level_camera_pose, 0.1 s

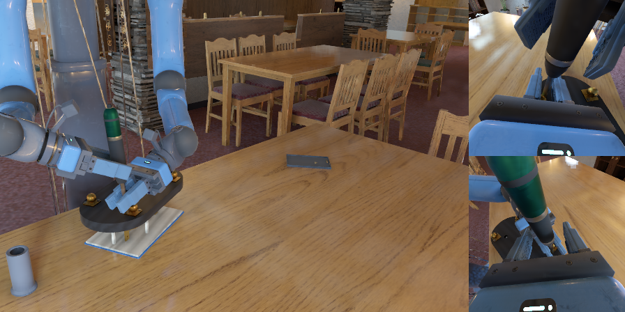R -224 360 798, 81 42 40, 46 -6 -88, 62. L -228 436 779, -52 34 -79, -81 9 57, 23. Base. Camera 573, 1 38 92, 100 -3 0
R444590450581542540546494412062 L443609445448534421419509557023 B500500500

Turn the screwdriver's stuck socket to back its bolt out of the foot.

L442609445438534430427508568023
